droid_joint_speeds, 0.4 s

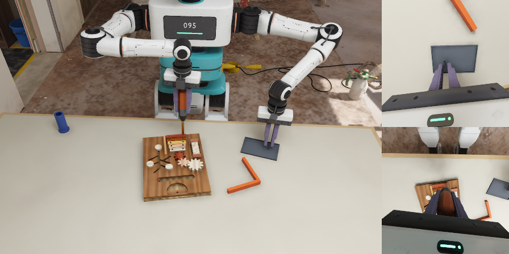R joints 96 17 -93 112 -85 87 -78, 343 -15 174, 0 -1 -100, 13 99 -1, 33. L joints 89 73 -114 118 -103 68 40, 361 341 29, 1 0 -100, -14 -99 0, 14. Torso joints 352. Base. Camera 1364 76 975, -75 -4 -66, -6 100 0

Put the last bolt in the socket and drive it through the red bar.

[0.00, 0.00, 0.00, 0.00, 0.00, 0.00, 0.00, 0.82, 0.00, 0.02, 0.00, 0.01, 0.01, 0.01, 0.01, 0.92, 0.000, 0.000, 0.000, 0.000]
